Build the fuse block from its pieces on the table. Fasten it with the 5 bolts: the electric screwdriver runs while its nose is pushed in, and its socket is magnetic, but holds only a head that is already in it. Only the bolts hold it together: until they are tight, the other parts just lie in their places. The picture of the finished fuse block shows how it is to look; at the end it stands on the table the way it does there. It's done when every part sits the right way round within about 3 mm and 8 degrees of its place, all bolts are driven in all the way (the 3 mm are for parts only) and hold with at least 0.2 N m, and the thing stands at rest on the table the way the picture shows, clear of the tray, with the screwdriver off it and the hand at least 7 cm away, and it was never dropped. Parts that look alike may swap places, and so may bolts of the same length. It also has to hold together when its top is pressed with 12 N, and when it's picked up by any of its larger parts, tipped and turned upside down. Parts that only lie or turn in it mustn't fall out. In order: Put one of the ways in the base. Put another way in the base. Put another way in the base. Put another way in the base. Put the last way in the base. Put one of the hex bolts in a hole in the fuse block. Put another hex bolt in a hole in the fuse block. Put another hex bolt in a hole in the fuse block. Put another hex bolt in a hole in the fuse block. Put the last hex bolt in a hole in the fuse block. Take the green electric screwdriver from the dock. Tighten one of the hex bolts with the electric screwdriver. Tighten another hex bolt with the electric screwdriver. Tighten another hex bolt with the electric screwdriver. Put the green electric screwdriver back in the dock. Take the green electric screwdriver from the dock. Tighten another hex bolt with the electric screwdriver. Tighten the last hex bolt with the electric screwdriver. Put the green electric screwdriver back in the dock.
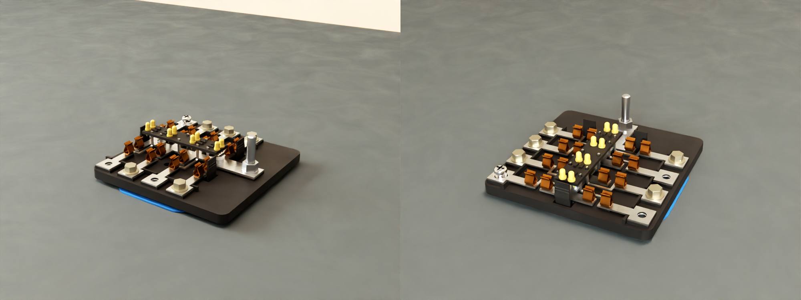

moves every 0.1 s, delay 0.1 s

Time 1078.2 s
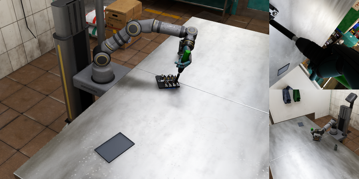C538 R554698556419522445559530425000t512551597i518543599m503528599e499676617

Ri499492497
Rm500498498
hold
hold
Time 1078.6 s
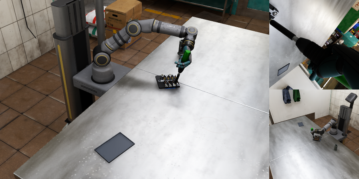C538 R554698556419522445559530425000t512551597i518543599m504527598e499676617

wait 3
Rt503515491
hold
Ri498491496
hold
Ri499492496
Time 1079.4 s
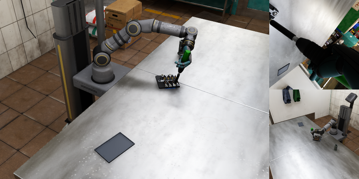C538 R554698556419522445559530425000t510551597i516543599m504527597e499676617

Rt505515491i501494498m499499500
hold
Ri500493497
Ri499492496m500499500
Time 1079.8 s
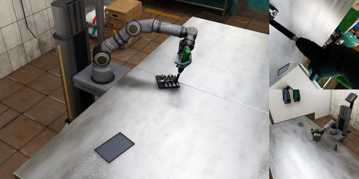C538 R554698556419522445559530425000t512551597i518542599m503527598e499676617

hold
R499499501499500500500i498492496m500499500
R499499502497499500500m500498499
R499499503496499499500
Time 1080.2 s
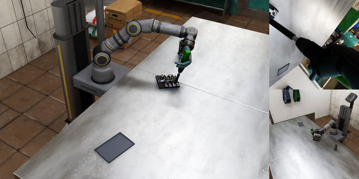C538 R554698556419521444559530425000t511551597i517542598m504528599e499676618

R499499503496499499500i500493497
R499500502i500494498m499498498
hold
Ri499493497
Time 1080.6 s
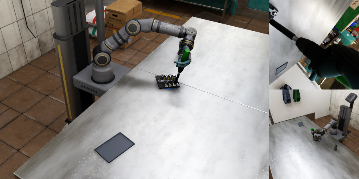C538 R554698557420519443560527425000t512551597i518542599m504527598e498675619

R499499499500500500500m500499500
Rm500500501
hold
Rm500498499
R500499500
hold
Rm499498498
hold
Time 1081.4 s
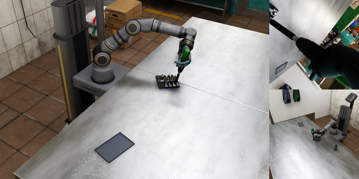C538 R554698557420519443560527425000t512551597i518542599m504527598e498675619

hold
Rm500499500
Rm500500501
hold
Rm500499499
Rm500498499
hold
hold
Rm499498498
hold
hold
Rm500500501
hold
hold
Rt504514492m500498499
hold
hold
Rm499498498
hold
hold
Rt504514491m500500501
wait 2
Rt504514492m500498499
hold
R499501499
R499503499m499498498
R499505499
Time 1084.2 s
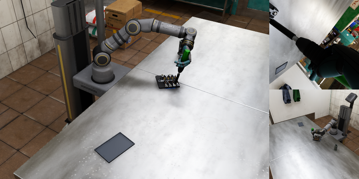C538 R554698557420519443560527425000t512551597i518542599m504527598e498675619

R499506499
Rm500500501
hold
R500502499
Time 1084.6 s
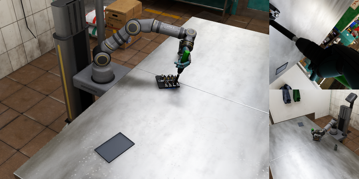C538 R554699557420519443560526425000t512551597i518542599m503527598e498675619

R500503499m500499499
Rm500498499
hold
R499503499
Rm499498498
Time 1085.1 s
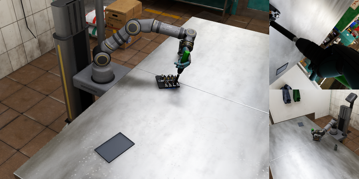C538 R554700557420519443560526425000t512551597i518542599m504527598e498675619

hold
R499503500500500500500
R497503500500500499500m500499500
R494503499500500496500m500500501
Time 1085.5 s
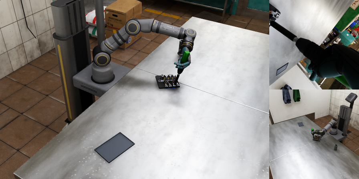C538 R554700557420520443560526425000t512551597i518542599m503527597e498675619

R490503498501500493500
R486503498501500490500m500499499
R483503498501500489500
R483503498501500489500
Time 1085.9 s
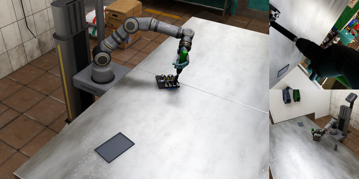C538 R551700556422527443562521425000t512551597i518542599m504527598e493670619

R486503498502500490500
R489503499501501493500
R493502499501501496500
hold
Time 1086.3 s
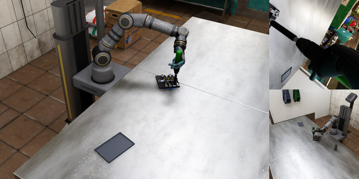C538 R546701556426536443565515425000t512551597i518542599m504527598e487666619

R499503499
hold
hold
R500503500
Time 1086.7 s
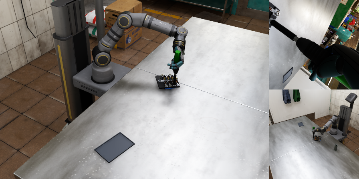C538 R546701556426537444564515425000t512551597i518542599m504527598e487665619

hold
R500503500i499492497
R500503499
R500503499
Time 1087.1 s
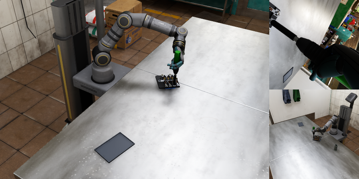C538 R546701556426537444564515425000t512551597i517542599m504527598e487665619

R500503499i500493497m500499500
Rt505515491
R500503499
Ri499492496
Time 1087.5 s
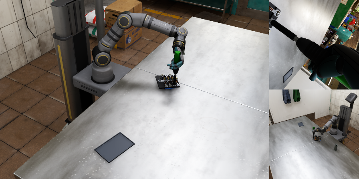C538 R546702556426537444564515425000t512551597i518542599m504527598e487666619

R500504500t504514491m499498499
hold
Ri500494498
Rm500500501
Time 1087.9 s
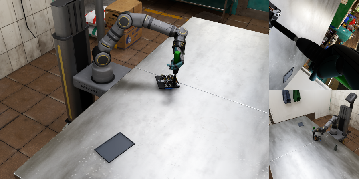C538 R546702556426537444564515425000t511551597i516541598m504527598e487666619

R500503499
hold
Rt505514492m499499499
R500503500i500494497m499498498
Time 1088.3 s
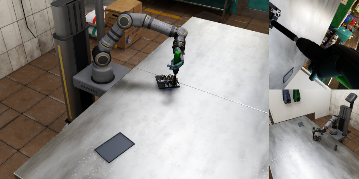C538 R546702556426537444565515425000t511551597i517541598m504527599e487665619

R500504500
Rm500500501
Ri499493497m500501501
hold
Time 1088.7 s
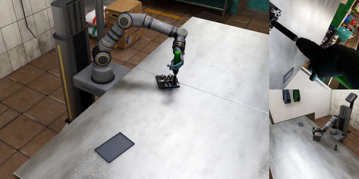C538 R546703556426537444564514425000t512551597i518542598m503527598e487666619

Rm500499499
hold
hold
hold
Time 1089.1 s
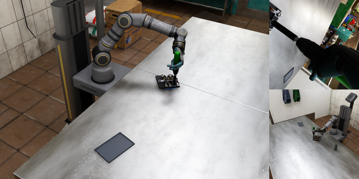C538 R546703556426537444564514425000t512551597i518542598m504527598e487666619

hold
hold
Rm500499499
Re499499492
R500501499
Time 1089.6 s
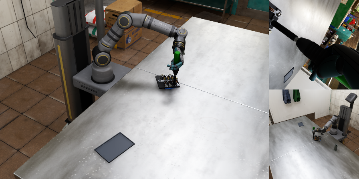C538 R546703556426537444564514425000t512551597i518542598m504527598e487666619

R500491499
R500480500
R500480500
R500484500
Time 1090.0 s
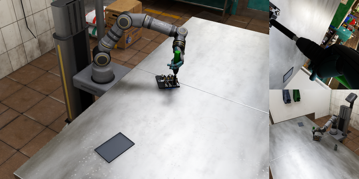C538 R546700556426536444564515425000t512551597i518542598m504527598e486665617

hold
hold
hold
hold
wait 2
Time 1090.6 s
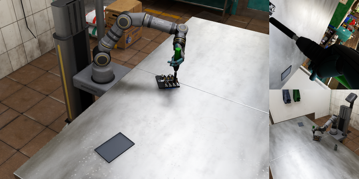C538 R546697556426536444564515425000t512552597i518542598m504527598e486665617

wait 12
Rm499499500
hold
hold
Rm500500501
hold
hold
Rm500499500
Rm500499499
Rm500498499
hold
Rm499498499
Rm499498498
hold
Rm500499500
Rm500500501
hold
Rm500498499
hold
hold
Rm499498498
Rm499497498
Rm499498498
Rm500499500
hold
hold
Rm500498499
hold
Rm499498498
Rm499497498
Rm499498498
Rm500499500
hold
hold
Rm500498499
hold
Rm499498498
Rm499497498
R500494500m499498498
R500486500m500499500
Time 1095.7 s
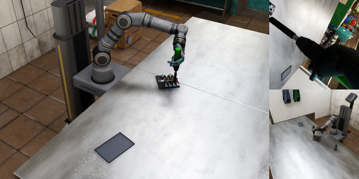C538 R546697556426536444564515425000t512551597i518542598m503527598e486665617

R500472499
R499460499
R500452502500498499500m500498499
R502450507500496500500
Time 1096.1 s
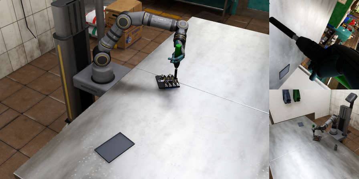C538 R546688556426536444564515425000t512551597i518542598m504527598e485664617

R507461520500490500500m499498498
R512476534500484500500m499497498
R516490546500479500500m499498499
R518496551499477499500m500499500
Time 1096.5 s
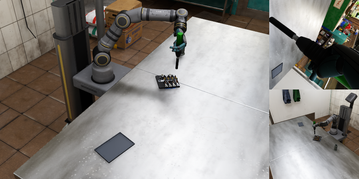C538 R548677563433536435573515433000t512551597i518542598m503527598e481662619

R519499552500476499500
R519499552500476499500
R518499551500476500500t504513492m500498499
R518499551500476500500
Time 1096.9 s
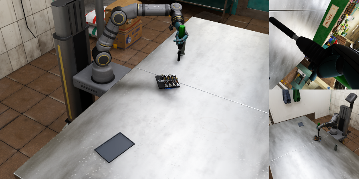C538 R554676578450536421586515452000t512551597i518542598m504527598e476660621

R517499551500476500500m499498498
R517499551500476499500m499497498
R517499551500476500500
R517499550500475500500m500499500
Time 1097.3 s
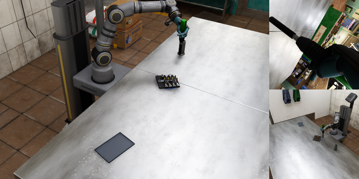C538 R561676594473535410596514477000t512552597i518542598m504527598e472658622

R517499549500475500500
R517499549500476499500
R518500549500476500500m500498499
R518500549501476500500
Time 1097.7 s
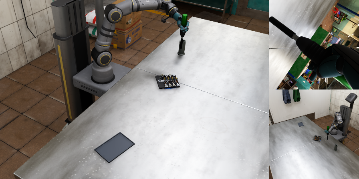C538 R568676613502534406599514507000t512552597i518542598m504527598e469658624

R518500549501475500500
R518500549501475500500m499497498
R517500546500476500500
R516499542500478500500
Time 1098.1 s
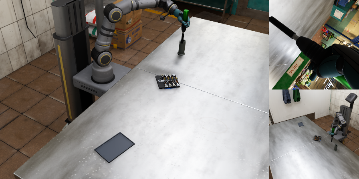C538 R574676628524534409594515530000t512552597i518542598m504527598e469658625

R513499536500481499500m500498499
R511500529500485499500m500499499
R507502519501489500500
R504505510m499498498
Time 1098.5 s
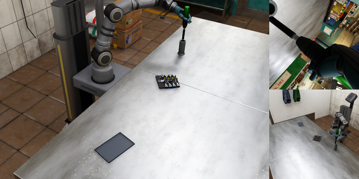C538 R580677643545533417584514552000t512552597i518542598m504527598e470658626

R501505503501497500500t504513493
hold
Rm500500501
R500499499t504513492
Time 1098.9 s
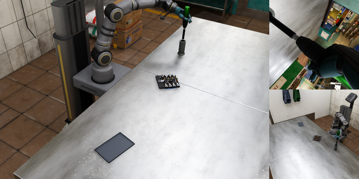C538 R581678644548533419582514555000t512551597i518542598m503527597e470658626

hold
Rm500498499
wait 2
Rm499498498
R500499499501500501500
hold
Rm500499501
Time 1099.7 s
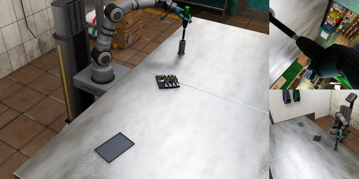C538 R581678645548534419582514555000t512552597i518542598m503527597e470658626

Rm500500501
R499499499500500500500
Rm500498498
Rt504513493
hold
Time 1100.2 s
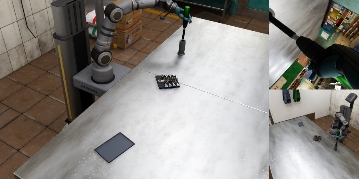C538 R581678645548534419582515555000t512552597i518542598m504527598e470658626

hold
Rt504513492
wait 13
R499501499
R499503498500500499500
R498505498
R499506499
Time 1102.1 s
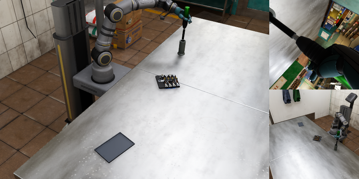C538 R581679644548533419582515555000t512552597i518542598m504527598e470658626

R499506499500500500500
R500506499
R500506499
R499506499
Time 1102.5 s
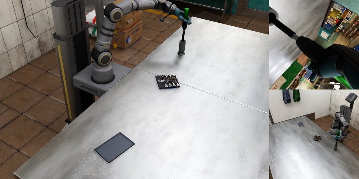C538 R580681644549532419582514555000t512552597i518542598m504527598e469658626

hold
R499502499
hold
hold
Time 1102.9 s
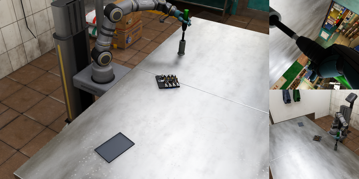C538 R580683644549532419582514555000t512552597i518542598m504527598e469658626

Rm499499500
hold
R500499499
R500503499m500499500
R500510499m500500501
R499519499
R499528499m500499499
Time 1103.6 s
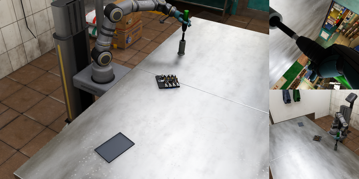C538 R580685644549532419582514555000t512552597i518542598m504528599e469658626

R499532499
R500532499
R500526499m500498499
R500519499
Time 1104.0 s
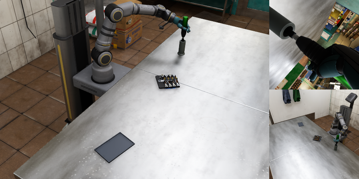C538 R580696644549532419582514555000t512552597i518542598m504527598e470659627

R499511499
R499505499
hold
hold
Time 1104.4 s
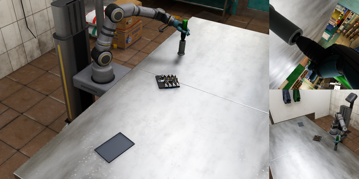C538 R580699644549532419582514555000t512552597i518542598m504527598e471659627

hold
Rm499498498
hold
R500501499m499498499
R500503499m500500501
R500506499
R500506499
R499507499t504512493m500498499
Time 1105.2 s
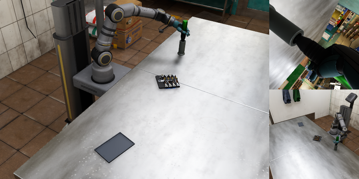C538 R580700644549532419582514555000t512552597i518542598m504528598e471659627

R499507499
R500507499
R500506499m499498498
R500504499
